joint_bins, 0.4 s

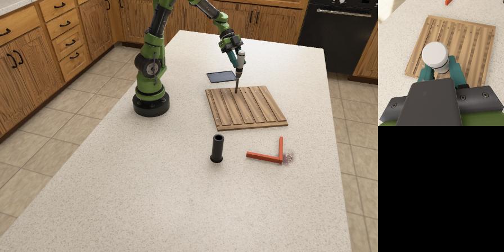R joints -51 20 3 110 -76 79 101, 356 209 175, 56 -47 -68, -64 -77 0, 33. Camera 465 -930 772, -22 72 -66, 95 30 1

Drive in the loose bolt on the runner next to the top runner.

128 128 128 128 128 128 128 63
